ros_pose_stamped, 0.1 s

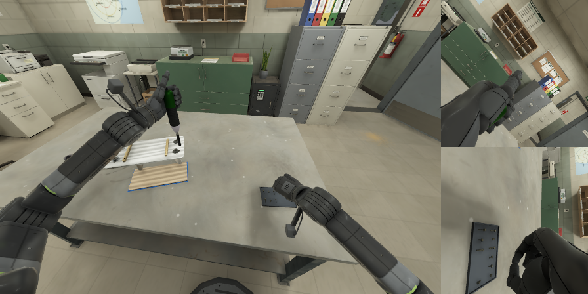R 465 -204 854, 45 -42 -79, 65 76 -3, 0, tips 17 40 107, 19 53 107, 7 44 69, -10 42 61, -22 40 55. L 577 190 1197, 52 -85 6, -85 -52 -6, 0, tips 66 -95 79, 21 -45 81, 5 -42 80, -11 -39 78, -29 -47 79. Base. Head 7 38. Camera 103 12 1378, 75 10 -65, 13 -99 -1
right_pose: {position: {x: 0.4655, y: -0.2041, z: 0.8539}, orientation: {x: 0.323, y: 0.890, z: -0.127, w: 0.297}}
right_gripper: {position: 0.0000}
right_thumb: {thumb_x: 0.0175, thumb_y: 0.0403, thumb_z: 0.1066}
right_index: {index_x: 0.0190, index_y: 0.0532, index_z: 0.1074}
right_middle: {middle_x: 0.0067, middle_y: 0.0436, middle_z: 0.0685}
right_ring: {ring_x: -0.0097, ring_y: 0.0415, ring_z: 0.0612}
right_little: {little_x: -0.0215, little_y: 0.0401, little_z: 0.0550}
left_pose: {position: {x: 0.5766, y: 0.1904, z: 1.1973}, orientation: {x: 0.588, y: -0.354, z: 0.643, w: 0.338}}
left_gripper: {position: 0.0000}
left_thumb: {thumb_x: 0.0659, thumb_y: -0.0950, thumb_z: 0.0794}
left_index: {index_x: 0.0214, index_y: -0.0446, index_z: 0.0806}
left_middle: {middle_x: 0.0050, middle_y: -0.0419, middle_z: 0.0796}
left_ring: {ring_x: -0.0112, ring_y: -0.0391, ring_z: 0.0781}
left_little: {little_x: -0.0288, little_y: -0.0474, little_z: 0.0785}
base: {forward: 0.0000, left: 0.0000, turn_left: 0.000}
head: {pan: 0.129, tilt: 0.659}

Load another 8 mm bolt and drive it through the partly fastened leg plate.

right_pose: {position: {x: 0.4638, y: -0.1987, z: 0.8629}, orientation: {x: 0.360, y: 0.831, z: -0.197, w: 0.376}}
right_gripper: {position: 0.0003}
right_thumb: {thumb_x: 0.0175, thumb_y: 0.0415, thumb_z: 0.1061}
right_index: {index_x: 0.0191, index_y: 0.0518, index_z: 0.1066}
right_middle: {middle_x: 0.0067, middle_y: 0.0437, middle_z: 0.0688}
right_ring: {ring_x: -0.0097, ring_y: 0.0414, ring_z: 0.0608}
right_little: {little_x: -0.0215, little_y: 0.0404, little_z: 0.0542}
left_pose: {position: {x: 0.5621, y: 0.1425, z: 1.2029}, orientation: {x: 0.569, y: -0.389, z: 0.621, w: 0.373}}
left_gripper: {position: 0.0005}
left_thumb: {thumb_x: 0.0640, thumb_y: -0.0957, thumb_z: 0.0798}
left_index: {index_x: 0.0215, index_y: -0.0448, index_z: 0.0758}
left_middle: {middle_x: 0.0056, middle_y: -0.0426, middle_z: 0.0741}
left_ring: {ring_x: -0.0113, ring_y: -0.0391, ring_z: 0.0737}
left_little: {little_x: -0.0287, little_y: -0.0470, little_z: 0.0770}
